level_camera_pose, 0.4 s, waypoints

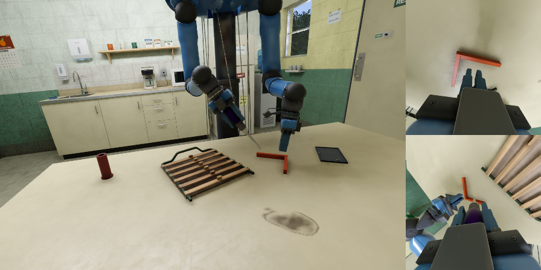R 118 213 737, 56 82 -14, -79 57 21, 38. L 304 339 728, -15 99 -5, -31 -9 -95, 11. Base. Camera 412, -3 33 94, 100 8 0
R529553434556582486421557521038 L576585432485599495469491405011 B500500500

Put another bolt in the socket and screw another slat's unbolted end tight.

R526553439535593488407536506029 L582586431484598491443483420011
